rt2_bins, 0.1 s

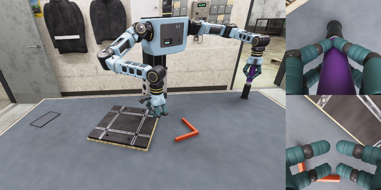R 445 -350 106, 0 0 -100, -100 8 0, 6, tips 19 -11 109, 19 11 109, -19 11 109, -19 -11 109. L 476 376 164, 0 -1 -100, 85 52 -1, 0, tips 21 6 128, 19 -9 129, -19 -9 129, -19 14 131. Base. Camera 956 -693 548, -78 42 -46, 49 87 -5

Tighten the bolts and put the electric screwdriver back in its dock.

0 128 128 128 128 128 128 241 128 128 128 128 128 128 128 128 128 128 128 128 128 128 128 128 128 128 255 128 128 128 128 128 128 128 128 128 128 128 128 128 128 128
